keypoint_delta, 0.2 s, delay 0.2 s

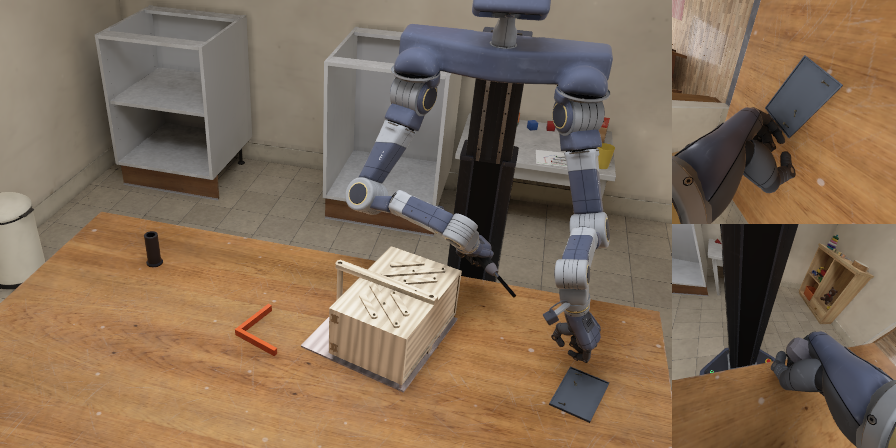R 377 1139 1612, -14 96 26, 81 -4 59, 0, tips 35 64 103, 20 39 67, 6 37 67, -9 33 63, -22 31 60. L 571 1167 1296, -20 88 42, -72 -42 55, 5, tips 18 -32 106, 18 -62 108, 6 -43 74, -10 -40 66, -21 -39 60. Base. Camera 1230, 1 53 85, 100 -2 0

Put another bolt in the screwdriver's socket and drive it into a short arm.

R500499500501500500501500500t499500500i500507493m500508493r499510490l500508487 L502494510512532425532519433t500501500i500500500m500500500r500501500l500500499 B500500500
